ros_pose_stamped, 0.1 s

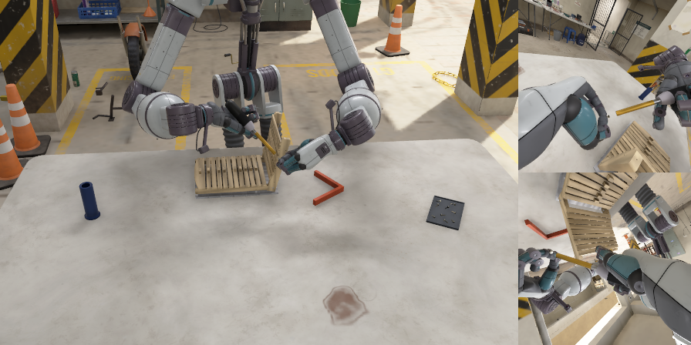R 495 -207 310, 36 89 27, -72 45 -53, 0, tips 84 117 98, 32 64 104, 7 54 91. L 577 -188 164, -67 -49 -55, -63 77 8, 0, tips 25 -49 133, 28 -66 135, 9 -55 82. Base. Camera 1711 -815 966, -75 37 -54, 44 90 0
right_pose: {position: {x: 0.4947, y: -0.2070, z: 0.3100}, orientation: {x: -0.467, y: 0.384, z: 0.239, w: 0.760}}
right_gripper: {position: 0.0000}
right_thumb: {thumb_x: 0.0841, thumb_y: 0.1175, thumb_z: 0.0979}
right_index: {index_x: 0.0318, index_y: 0.0645, index_z: 0.1044}
right_middle: {middle_x: 0.0074, middle_y: 0.0536, middle_z: 0.0911}
left_pose: {position: {x: 0.5770, y: -0.1882, z: 0.1636}, orientation: {x: 0.314, y: -0.824, z: 0.126, w: 0.456}}
left_gripper: {position: 0.0000}
left_thumb: {thumb_x: 0.0247, thumb_y: -0.0495, thumb_z: 0.1327}
left_index: {index_x: 0.0278, index_y: -0.0655, index_z: 0.1348}
left_middle: {middle_x: 0.0090, middle_y: -0.0548, middle_z: 0.0819}
base: {forward: 0.0000, left: 0.0000, turn_left: 0.000}

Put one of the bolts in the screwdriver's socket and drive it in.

right_pose: {position: {x: 0.4951, y: -0.2068, z: 0.3098}, orientation: {x: -0.469, y: 0.387, z: 0.237, w: 0.758}}
right_thumb: {thumb_x: 0.0833, thumb_y: 0.1176, thumb_z: 0.0983}
right_index: {index_x: 0.0318, index_y: 0.0629, index_z: 0.1005}
right_middle: {middle_x: 0.0074, middle_y: 0.0546, middle_z: 0.0865}
left_pose: {position: {x: 0.5752, y: -0.1895, z: 0.1646}, orientation: {x: 0.314, y: -0.823, z: 0.126, w: 0.456}}
left_thumb: {thumb_x: 0.0251, thumb_y: -0.0520, thumb_z: 0.1324}
left_index: {index_x: 0.0281, index_y: -0.0624, index_z: 0.1329}
left_middle: {middle_x: 0.0090, middle_y: -0.0549, middle_z: 0.0818}
base: {forward: 0.0001, left: 0.0000, turn_left: 0.000}
